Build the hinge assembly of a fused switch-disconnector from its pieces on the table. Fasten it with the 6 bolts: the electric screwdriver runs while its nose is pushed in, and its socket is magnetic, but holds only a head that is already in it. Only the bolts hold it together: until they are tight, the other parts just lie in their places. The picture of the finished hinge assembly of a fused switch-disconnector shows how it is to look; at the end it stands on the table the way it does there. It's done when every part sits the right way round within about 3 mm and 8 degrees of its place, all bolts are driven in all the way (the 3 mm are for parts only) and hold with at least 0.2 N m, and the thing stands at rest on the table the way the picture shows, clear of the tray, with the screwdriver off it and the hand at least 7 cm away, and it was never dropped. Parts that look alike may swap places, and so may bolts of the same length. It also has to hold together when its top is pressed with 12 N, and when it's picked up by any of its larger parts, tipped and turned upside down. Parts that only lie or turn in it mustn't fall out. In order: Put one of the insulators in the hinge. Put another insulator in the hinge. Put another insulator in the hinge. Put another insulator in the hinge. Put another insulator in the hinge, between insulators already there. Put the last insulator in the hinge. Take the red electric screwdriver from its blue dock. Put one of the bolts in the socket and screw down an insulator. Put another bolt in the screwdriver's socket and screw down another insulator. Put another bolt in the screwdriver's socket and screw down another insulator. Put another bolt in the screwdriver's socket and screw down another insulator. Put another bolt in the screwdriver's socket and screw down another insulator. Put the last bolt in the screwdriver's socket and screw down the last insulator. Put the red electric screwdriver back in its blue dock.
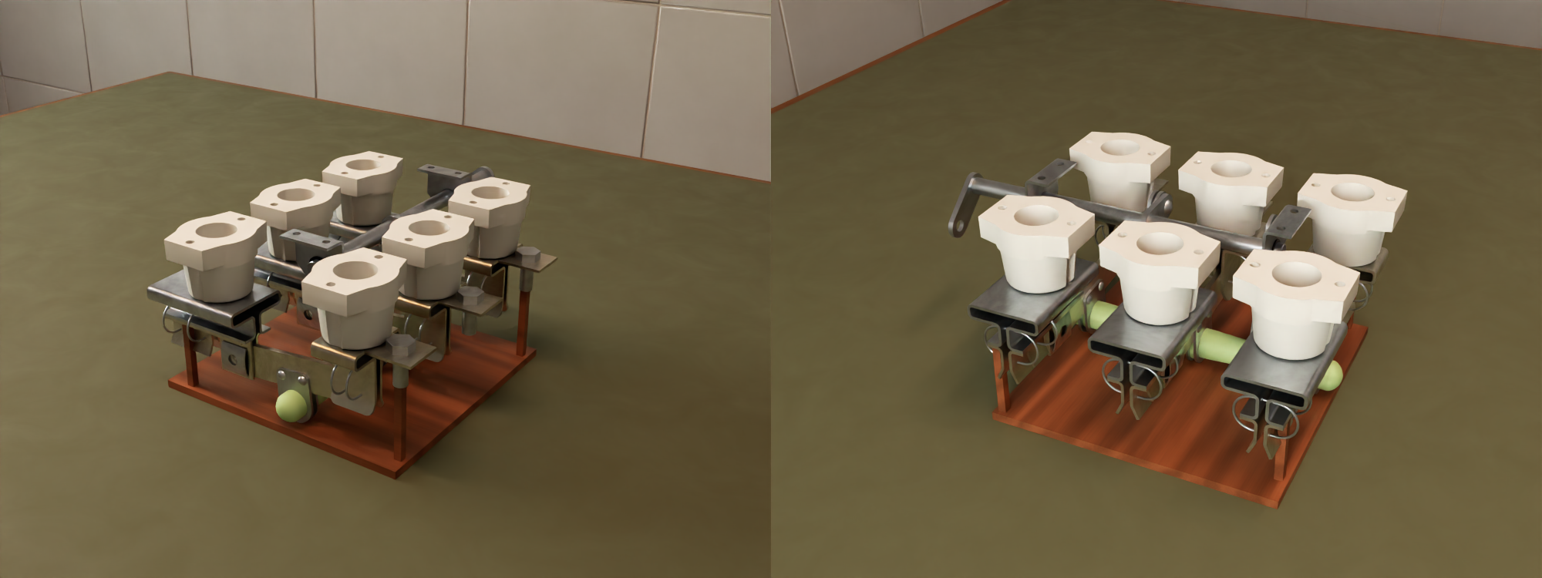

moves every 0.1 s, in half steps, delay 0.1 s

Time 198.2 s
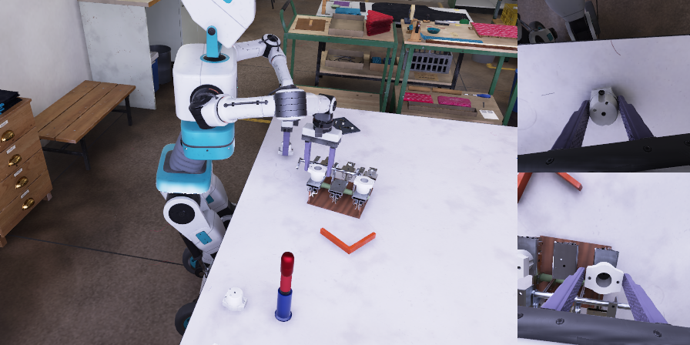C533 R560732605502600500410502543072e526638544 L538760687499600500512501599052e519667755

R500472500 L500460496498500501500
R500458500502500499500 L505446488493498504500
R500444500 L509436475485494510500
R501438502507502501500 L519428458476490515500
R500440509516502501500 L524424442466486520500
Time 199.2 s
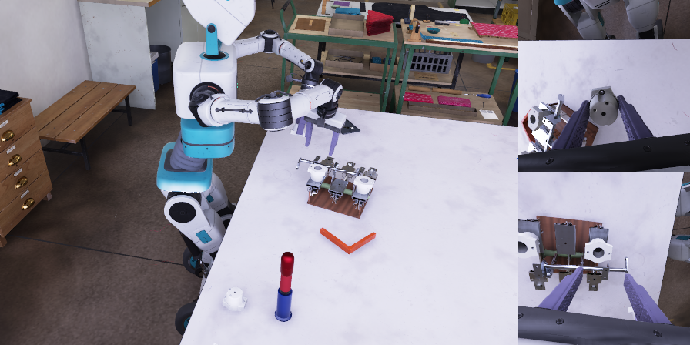C533 R560709611501592538412483545078e513641526 L549723661476582448485549586052e519665755

R500478525553508502500 L533416426455482526500
R499476523553508502500 L533414426455482526500
R500474522553506502500 L534414428455482526500
R500474521553506502500 L533418433457484525500e514528479
R501472520551508502500e464548478 L532426440462484522500
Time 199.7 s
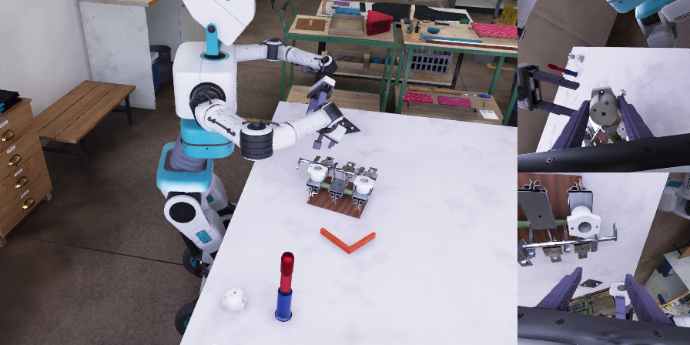C533 R560703616504563578416460537081e502656516 L558700641471547417458572555052e523672749

R500470518553508502505 L525440453470488516500
R501468520553508502500 L515458469479492511500
R499472516553506502500 L509480484488494507500
R501470515553506502500 L506492494
R502472512550508501497 L500498500498500501500
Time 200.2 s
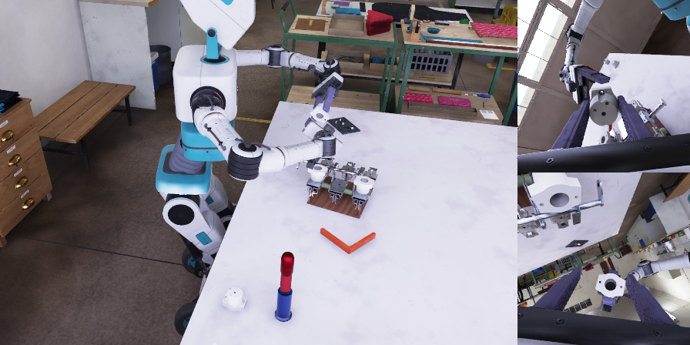C533 R561695621509519598419445519086e496668512 L562690633474529408447576539052e525677746

R502474508544508502500
R501480506534506500500
R500486504522502500500
R501492502513502500500
hold
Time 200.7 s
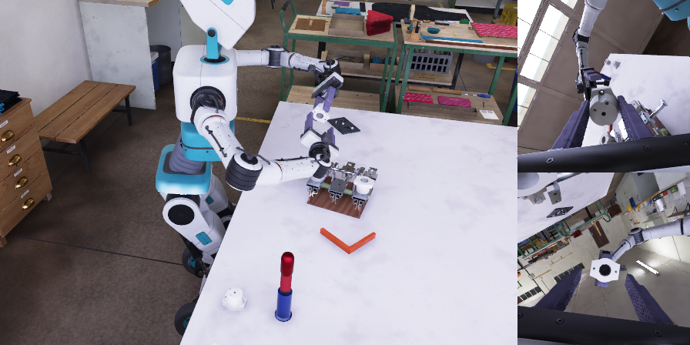C533 R561691622514492599420441507083e495674513 L562690633473529408447576539052e525677746

hold
hold
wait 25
R499500503
R500498509
R502498517e513496507
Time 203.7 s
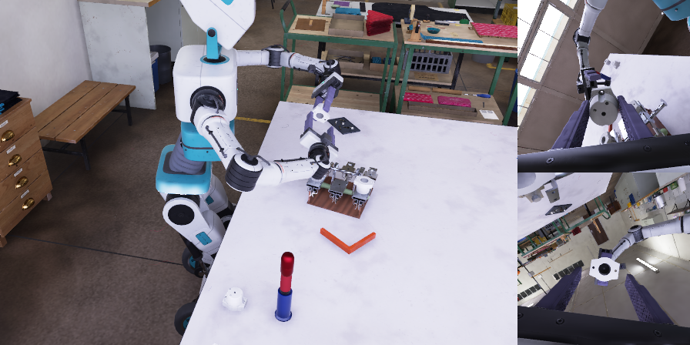C533 R561690623514492599420441507083e496674513 L562690633473529408447576539052e525677746

R504496529500498500500
R505496540
R505496545
R506496542
R504496529
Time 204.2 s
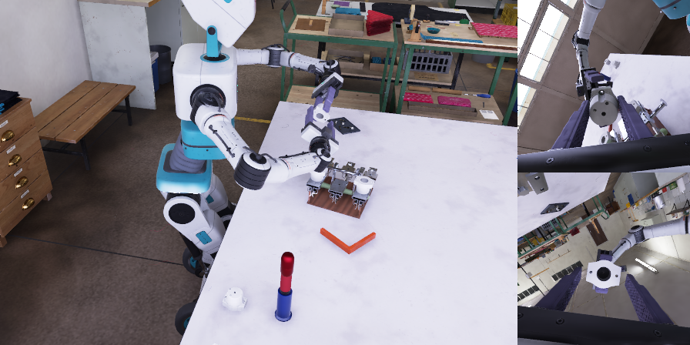C533 R562689633513492599420441506083e502676517 L562691633473529408447576539052e524676746

R501498520
R500498509
hold
hold
R500500500500500500460
R500500500500500500460
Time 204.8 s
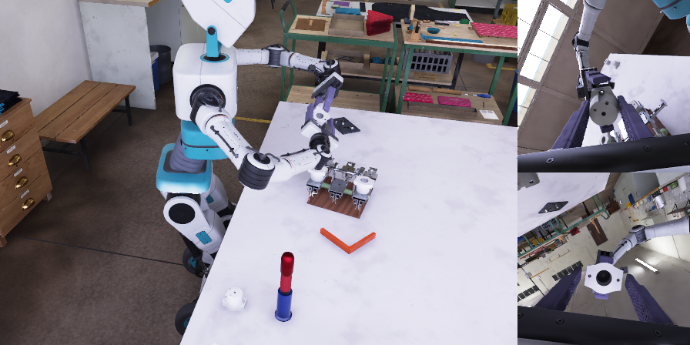C533 R563689635513492599420441506083e504676518 L562690633473529408447576539052e524676746

R500500500500500500460
R500500500500500500460
R500500500500500500460
R500500500500500500490
R500500500500500500490
R500500500500500500490
hold
hold
L500500500
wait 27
L500500500500500500522
hold
hold
hold
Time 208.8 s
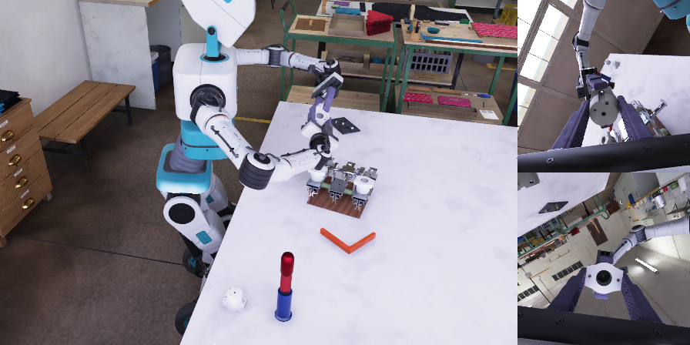C533 R563689635513492599420441506063e504676518 L562690633473529408447576539054e524676746

hold
hold
R499500498
R499500494 L503498505
R499500485 L504496512
R498502474501500502500 L507494521
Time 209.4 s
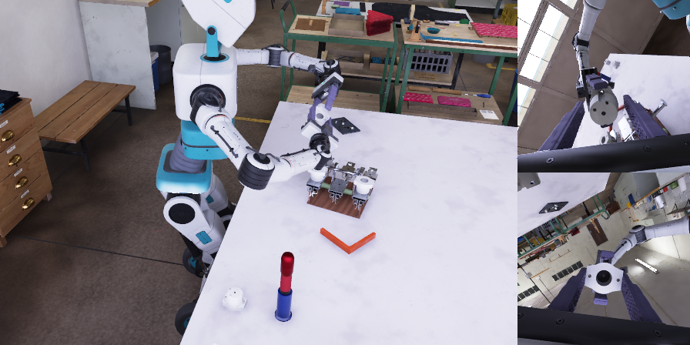C533 R562689635513492599420441506063e503676517 L563690634473529408447576539074e524676746

R501504468501502506500 L509492529
R510508468500510513500 L512488539
R519510472500516522500 L513486543
R528512481501522531500 L511488537
R538514487503528539500 L508490528
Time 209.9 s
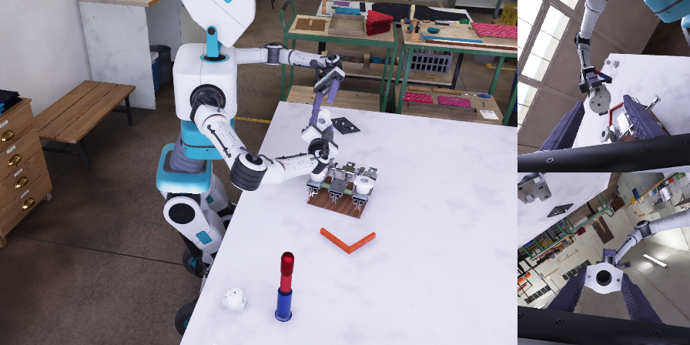C533 R565691627523494597429430512063e497674513 L565687644474529408447576539074e522675750

R542514489503532544500 L506494520
R543516491501534545500 L502496512
R543518491501532545500 L501498506
R542518489503532544500
R541518487503532544500
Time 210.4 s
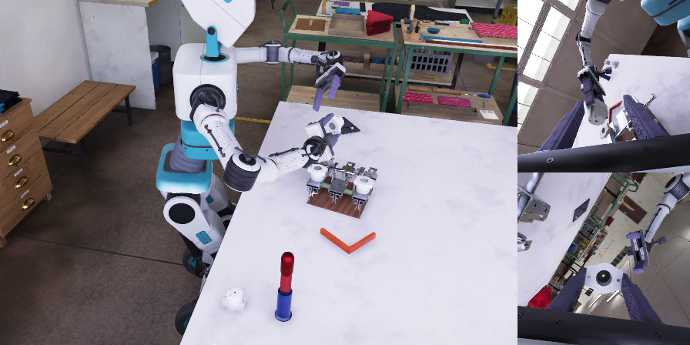C533 R577695624551508586470409527063e494674512 L566686648474529408447576539074e522674750

R539520488501532545500
R539520488501532545500e516520509
R537520489501532545500
R536522488501532545500
R535518486501534545500
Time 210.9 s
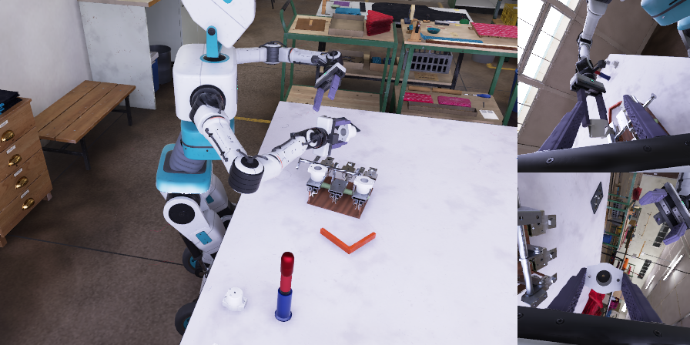C533 R587701621566533568519406527063e500677516 L566686647473529408447576539074e522675750

R534522487501534545500
R534522487503532544500
R534522487503532544500
R532520488501532545500
R530518489501532545500
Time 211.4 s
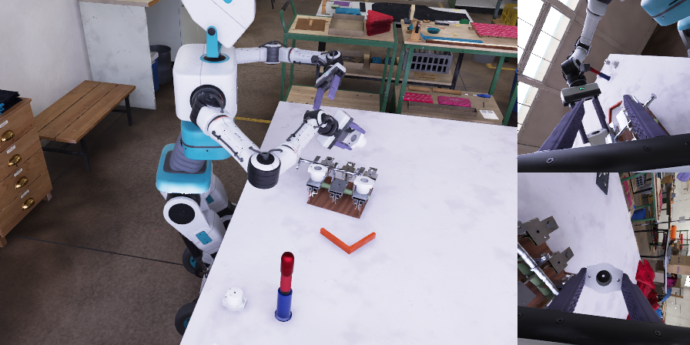C533 R597707618563561548563424513063e514677525 L566686647473529408447576539074e522675750

R528520490500534543500
R527520490500534543500
R526518489501532545500
R526518489501532545500e548476556
R526518489501532545500
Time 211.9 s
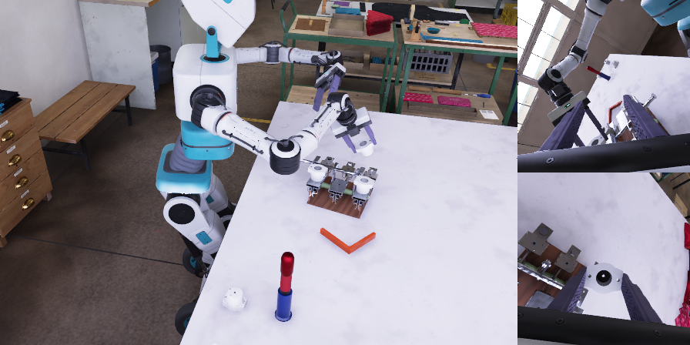C533 R604712615544584532590458488063e528672539 L566686647473529408447576539074e522674750

R526516489500532543500
R525518491501532540500
R521522493501528536500
R517526493502522529500
R511536494500516518500
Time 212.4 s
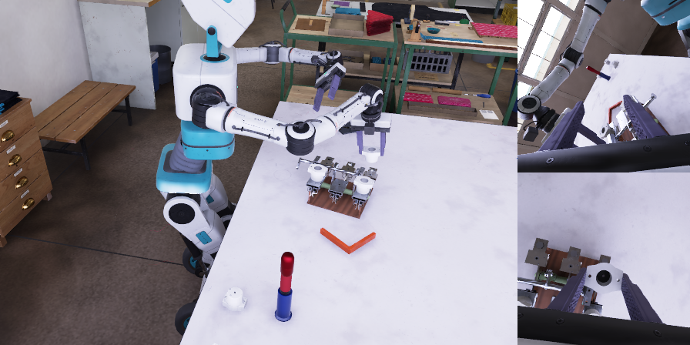C533 R611718613516596524592494462063e538669557 L566686647473529408447576539074e522674750

R505544497498508510500
R504546498
R502538499500502500500
R500528500
R500516500
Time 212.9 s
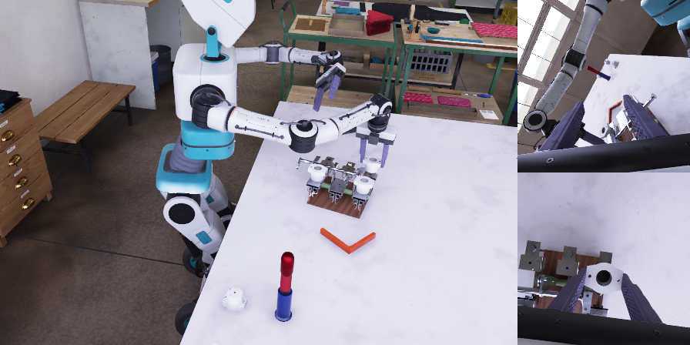C533 R612729612510597523590501456063e539673560 L566686647473529408447576539074e522674750

R500508500
hold
hold
hold
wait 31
R501502502501498502500
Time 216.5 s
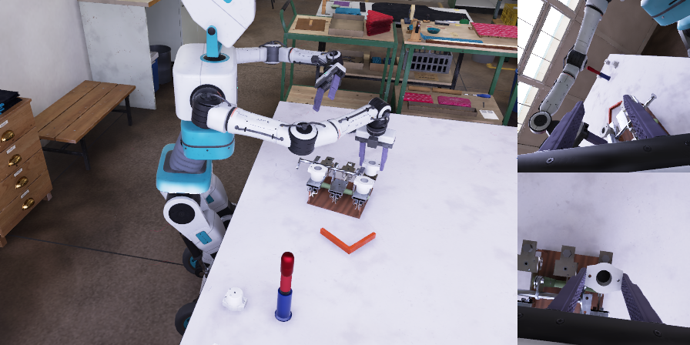C533 R612730612511597523590501456063e539674560 L566686647473529408447576539074e522674750

R502506504
R504506503
R504506500
hold
R498502501
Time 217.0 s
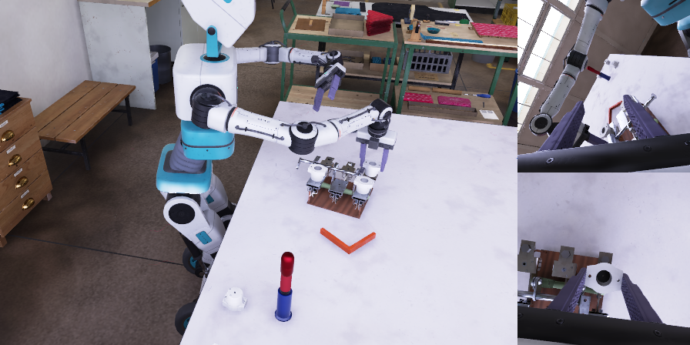C533 R613732612509597523590502457063e539674562 L566686647473529408447576539074e522674750

hold
R497500499
R499500498
R501502497
hold
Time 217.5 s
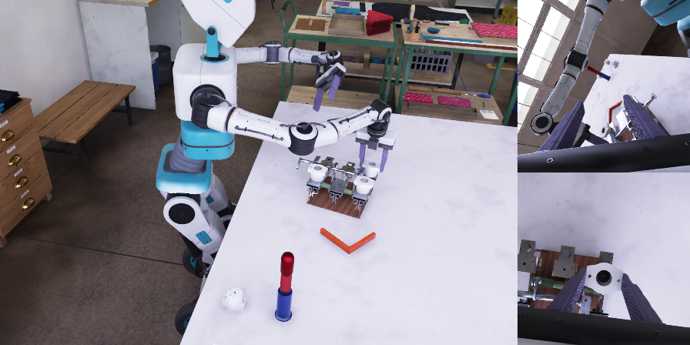C533 R612732612510597524590501457063e539674561 L566686647473529408447576539074e522674750

R500504500
R500504500
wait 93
R500504500500500500514
R500504500500500500509
hold
hold
hold
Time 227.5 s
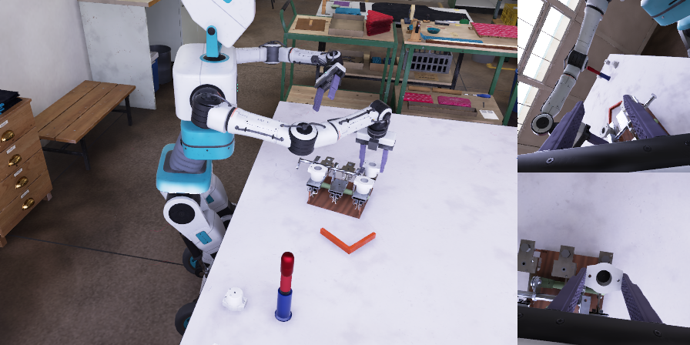C533 R612733612509597524590502457077e539675561 L566686647473529408447576539074e522674750

hold
hold
R500496500
R502490499
R502480499
R501472502
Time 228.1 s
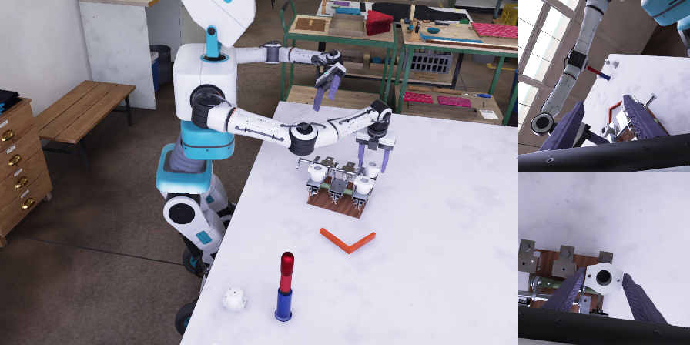C533 R612731612510597524590501457072e539674561 L566686647473529408447576539074e522674750

R498460501
R498448501
R500442500e504464503
R500446500
R500460500
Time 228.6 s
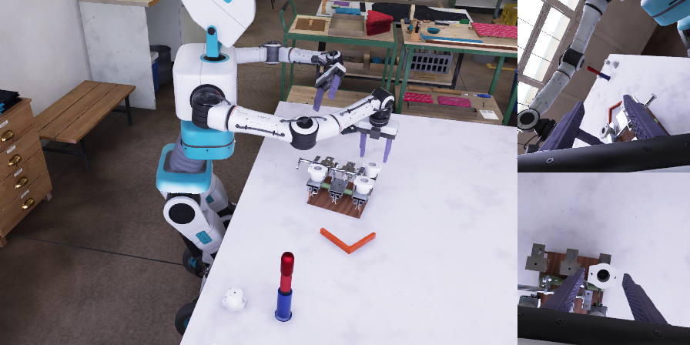C533 R612718612510597524590501457072e540666562 L566686647473529408447576539074e522674750

R500474500
R500486500
hold
hold
hold
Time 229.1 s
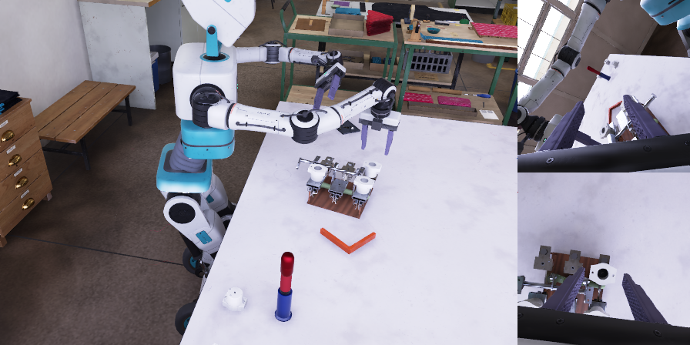C533 R612713612510597524590502457072e540665562 L566686647473529408447576539074e522674750

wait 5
R501500497 L499500498 B500500497
R498500488500502500500 L500500491500502500500 B500500488
R493500470500506500500 L500500478500506500500 B500500474
R489500449500510500500 L500500462500508500500 B500500461
R483500439501510502500 L498500454500510500500 B500500450
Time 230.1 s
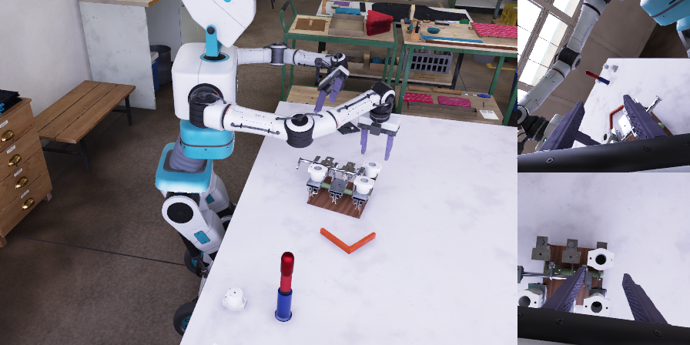C533 R608713595512597522585501447072e532666551 L566686635464528411452576544074e532674741

R481502442501510502500 L495500457502510499500 B500500441
R478502450500508500500 L494500463502510499500 B500500433
R479500459500508500500 L490500469500508500500 B500500428
R482498471500506500500 L492500477500504500500 B500500426
R489500483 L495500487500502500500 B500500426
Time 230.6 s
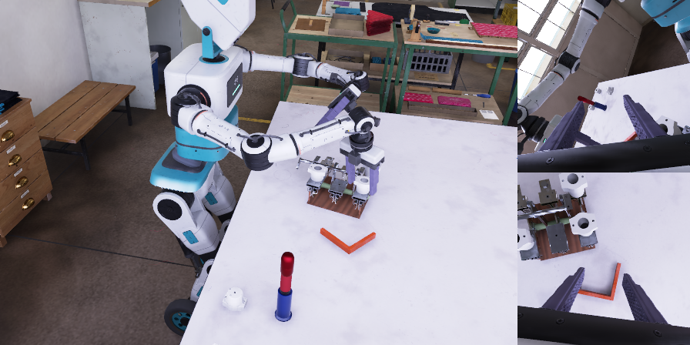C533 R583713545519597517563501422072e497667524 L557686597436529429469575558074e556674705

R494500494501502502500 B500500429
R502500504501500502500 L502500504 B500500434
R512500514500496500500 L507500512500496500500 B500500442
R523500522498494501500 L512500519500494500500 B500500452
R531500529498494501500 L518500525500492500500 B500500463
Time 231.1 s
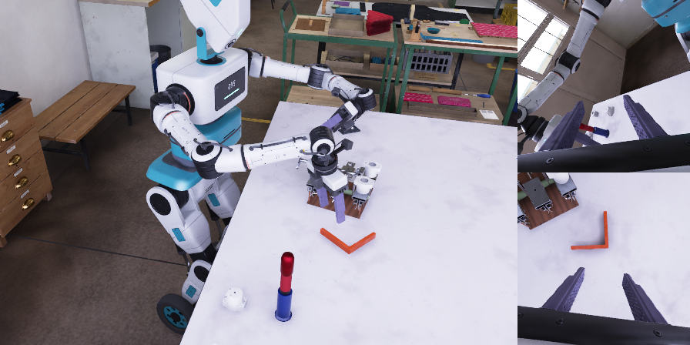C533 R558713518522597513544502410072e470667518 L543686574422529445483575564074e567674681

R539500536500492500500 L523500531500490500500 B500500475
R546500539500490500500 L525500534500490500500 B500500489
R547498543500488500500e545486530 L526500536498490501500e503496553
R540498538498490501500 L524500533498490501500
R526500523 L514500522500494500500
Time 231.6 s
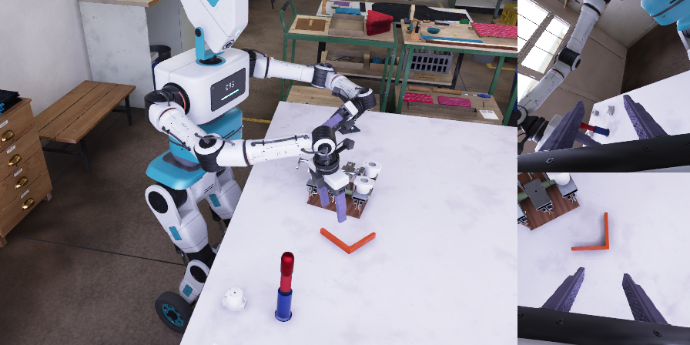C533 R564713524521597514548502412072e476665525 L547686579425529440480576562074e570674689

R511502508499498498500 L504500507
hold
hold
R501498502 L501498502
hold
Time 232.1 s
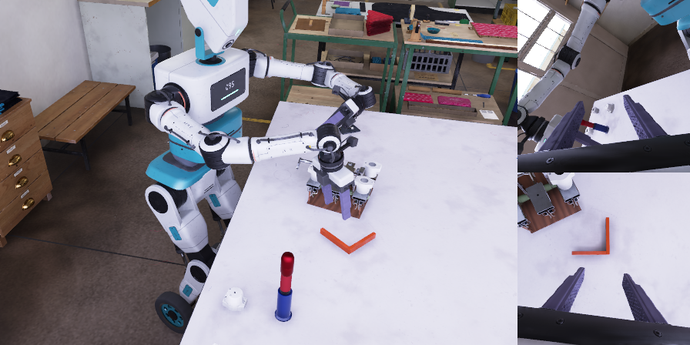C533 R565713525521597514549501413072e477665526 L547686580425529440479575562074e570674690

R501500502
R500500500
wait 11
R490504494500502500500
R479508486499506503500
R462518475500512504500
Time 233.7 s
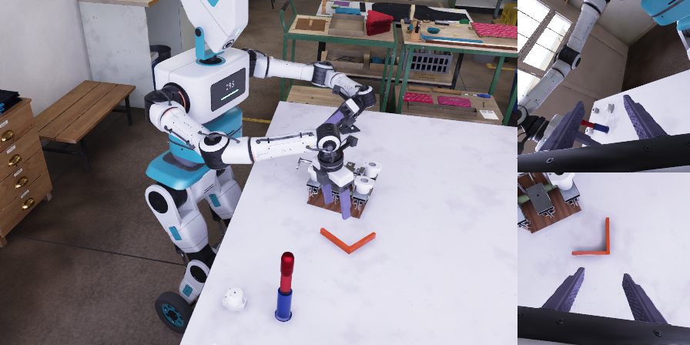C533 R564714524521597513548501412072e475666524 L547686580425529440479575562074e570674690

R443526465501518506500
R428532454499522507500
R418536448500526509500
R415538446500526509500
R416538445498526510505e431510473
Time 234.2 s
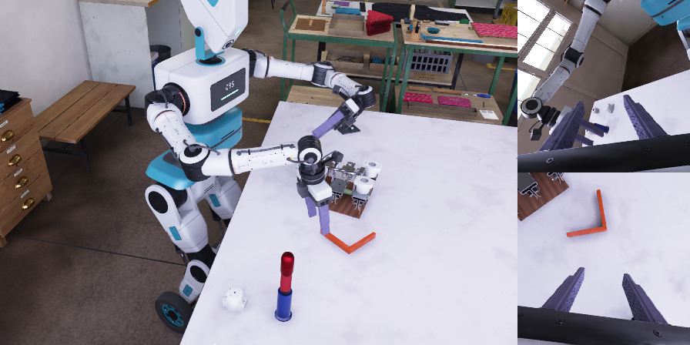C533 R546722512517598509529503404072e458671515 L547686580425529440479576562074e570674690

R416536445498526510500
R416534447501526511500
R416536447501526511497
R416538447498526510500
R416536447498526510500
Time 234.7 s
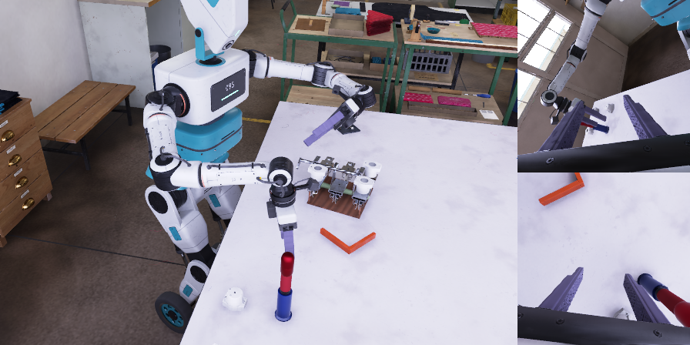C533 R522732497510599504504504400077e440674510 L547686580425529440479576562074e570674690

R416534447500526509500
R415534446500526509500e446498497
R414534448498526510500
R421532453498524510500
R432528457499522507500
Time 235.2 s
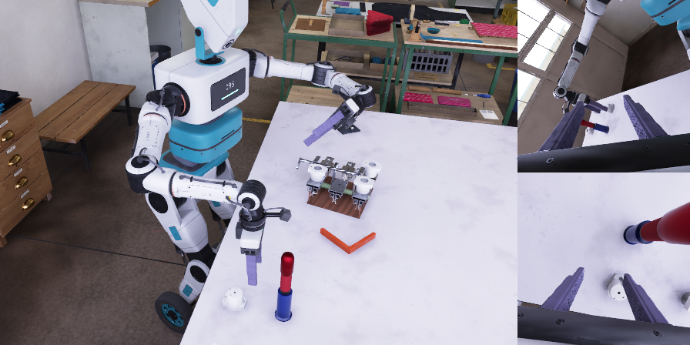C533 R499741483503600502479502402074e426674509 L547686580425529440479575562074e570674690

R451520467498516505500
R469512480499510503500
R485508492499504503500
hold
R500500500
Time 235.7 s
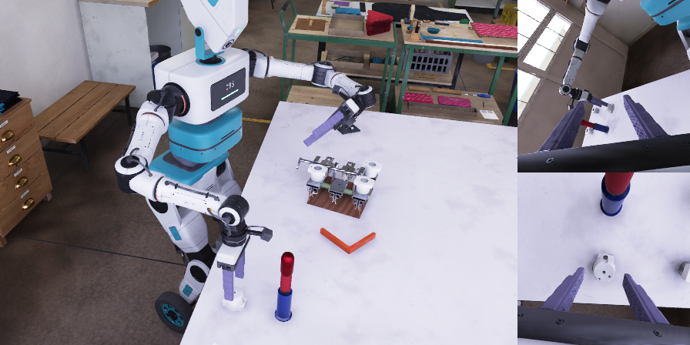C533 R489745477499600501469501405074e422675509 L547686580425529440479575562074e570674690

hold
hold
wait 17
R500506500
R500516500
R502530499
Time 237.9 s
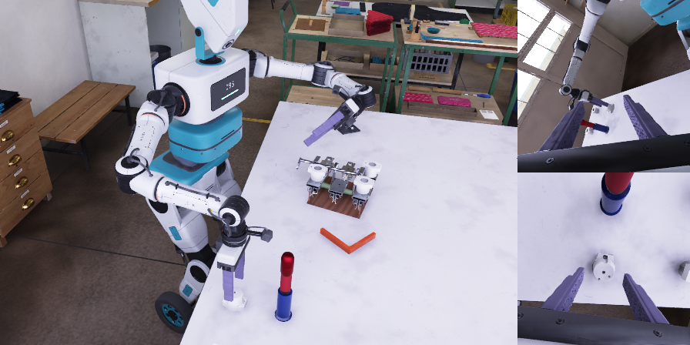C533 R489747477499600501469501405074e422675509 L547686580425529440479575562074e570674690

R504540500
R503546501
R502548499
R502538499
R502524499
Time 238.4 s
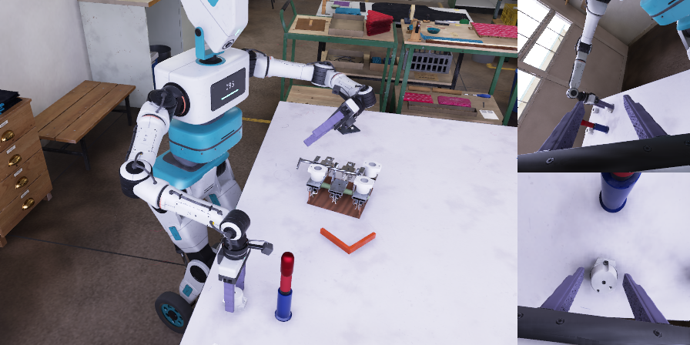C533 R490758477499600501469501405074e425679510 L547686580425529440479575562074e570674690

R500512500
hold
R500500500
R500500500500500500460
R500500500500500500460
R500500500500500500460
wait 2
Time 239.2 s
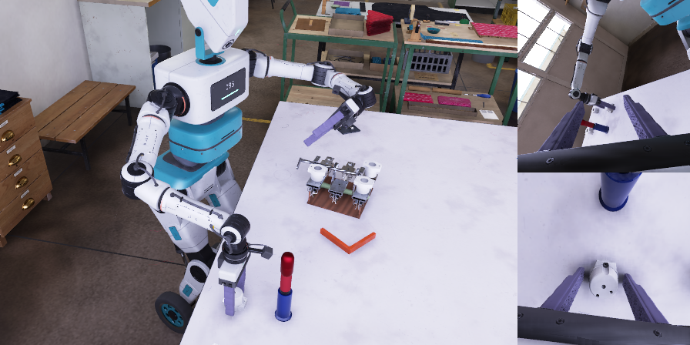C533 R490760477499600501469501405066e425680510 L547686580425529440479575562074e570674690

R500500500500500500460
R500500500500500500490
R500500500500500500490
R500500500500500500490
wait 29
R500498500
R500492500 L501500502505500504500
R500482500 L503502501507498510505
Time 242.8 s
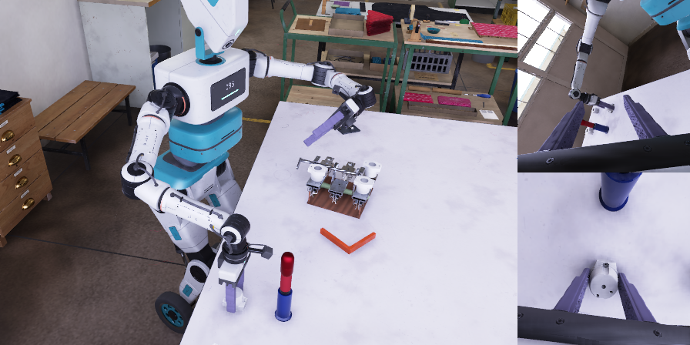C533 R490760477499600501469501405053e425680510 L547686580425529440478574563074e570674690

R502468504501500497500 L505504502515496519500
R506454506500498496500e487478498 L509506504523496526504
R514448518498492492500 L514504504528494535500
R525446534498484483500 L514506504532494540500
R540448554495474473500 L514508504533494541500
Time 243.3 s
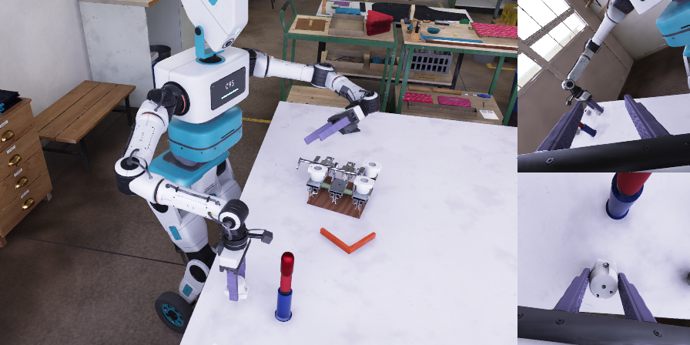C533 R493748481507600500475501403053e419675510 L550687581421520442457550575078e570675687

R553450567493468465500 L515506503533494541504
R561452576493464461500 L516506505533492541500
R563452580493462461500 L515506503535492540500
R562452583492462459500 L517506502535494540500
R561450585494462458500 L516506501534494543500
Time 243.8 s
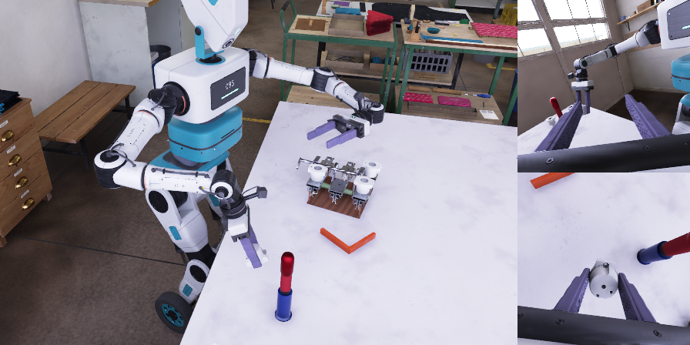C533 R509735501541591500508496400053e407671512 L554689582419507441441503581082e569678685

R561448585494462458500 L517508502534492543500
R561446585492462459500 L517508502533492541500e501506506
R558446585492462459500e488496504 L519506501533492541500
R556448584494462458500 L519506501532494540500
R556448586494462458500 L517504502529494537500
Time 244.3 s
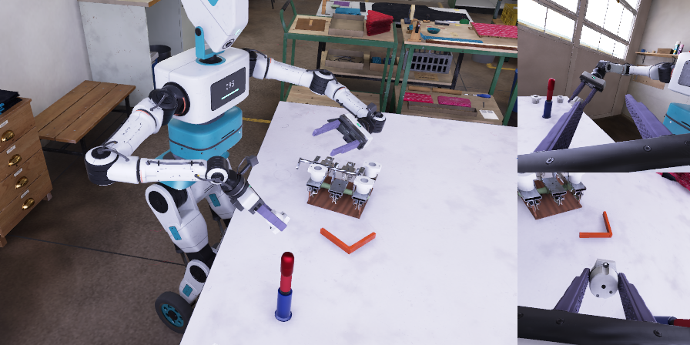C533 R525720525570570515539480410053e402670513 L559690583423495436445455570082e569680685

R556448586492464459500 L514508501527494533500
R555446586492464459500 L512504501519496524500
R553446587492462459500e532522492 L504502500512498514500
R552446586491462457500 L502500499506498506500
R550446587491462457500
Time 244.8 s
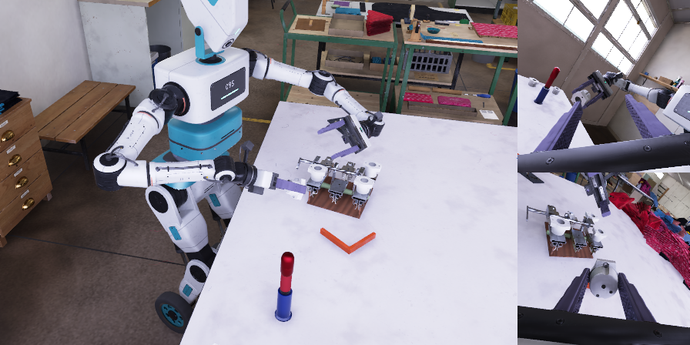C533 R540706549583541538555455430053e410677512 L561691583427490432454434560082e568682688

R547448588492464459500 L501498502500500500500
R546446587490464460500
R544450579491466462500
R538458568494470467500e568560518
R526470550496480475500
